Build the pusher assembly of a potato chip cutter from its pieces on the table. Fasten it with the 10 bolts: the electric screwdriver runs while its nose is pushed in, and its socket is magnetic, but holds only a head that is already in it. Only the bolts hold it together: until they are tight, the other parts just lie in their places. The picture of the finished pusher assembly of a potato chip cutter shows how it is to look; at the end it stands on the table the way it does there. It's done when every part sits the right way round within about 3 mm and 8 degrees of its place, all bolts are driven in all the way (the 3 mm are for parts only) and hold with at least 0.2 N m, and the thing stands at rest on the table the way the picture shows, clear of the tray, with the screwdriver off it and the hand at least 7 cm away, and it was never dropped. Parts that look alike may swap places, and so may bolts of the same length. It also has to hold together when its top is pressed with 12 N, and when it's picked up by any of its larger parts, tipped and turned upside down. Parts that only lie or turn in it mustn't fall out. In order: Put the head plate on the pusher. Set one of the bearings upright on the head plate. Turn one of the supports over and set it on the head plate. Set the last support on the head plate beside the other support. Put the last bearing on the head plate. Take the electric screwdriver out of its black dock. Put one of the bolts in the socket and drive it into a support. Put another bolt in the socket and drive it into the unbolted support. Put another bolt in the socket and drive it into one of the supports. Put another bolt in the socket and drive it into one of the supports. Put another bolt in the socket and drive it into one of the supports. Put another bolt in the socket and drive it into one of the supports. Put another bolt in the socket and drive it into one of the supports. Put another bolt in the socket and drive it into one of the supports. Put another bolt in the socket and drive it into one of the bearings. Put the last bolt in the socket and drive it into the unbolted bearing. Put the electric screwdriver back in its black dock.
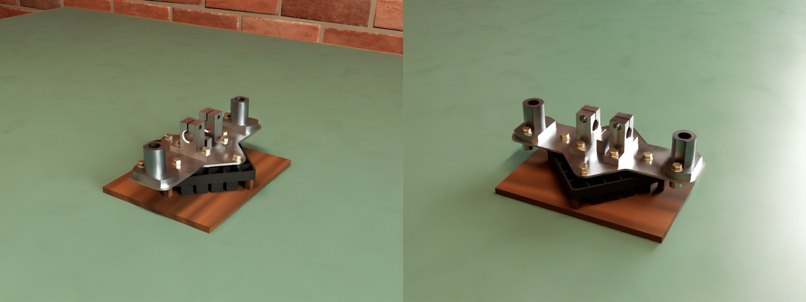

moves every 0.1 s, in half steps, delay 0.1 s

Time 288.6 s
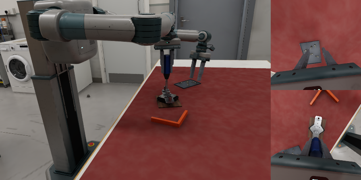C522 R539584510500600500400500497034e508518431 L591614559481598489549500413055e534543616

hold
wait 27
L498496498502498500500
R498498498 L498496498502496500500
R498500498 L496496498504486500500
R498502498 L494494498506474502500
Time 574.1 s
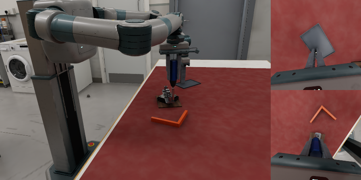C522 R543584482500600500400500499034e498522410 L572620563500600499508499400008e531521631

hold
L500498500502500500497
L500498500502500500504
hold
hold
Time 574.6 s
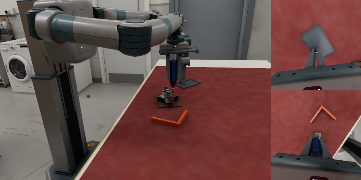C522 R543585482500600500400500499034e498522410 L573620563500600500508500400008e532520631

hold
hold
hold
hold
hold
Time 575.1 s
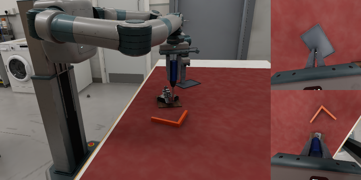C522 R543585482500600500400500499034e498522410 L573620564500600500508500400008e532520631

hold
hold
hold
hold
hold
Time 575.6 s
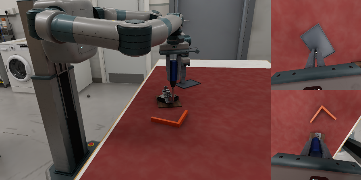C522 R543585482500600500400500499034e498522410 L573620564500600500508500400008e532520631

R498508498 L498496498
L498490498
L498482496
L502480492
L506484486
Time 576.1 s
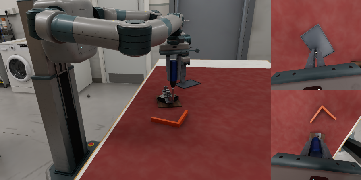C522 R543585482500600500400500499035e498522410 L573618563500600500508500400008e532519631

L510494482
L510502484
L506508490
L502512494
L498510498
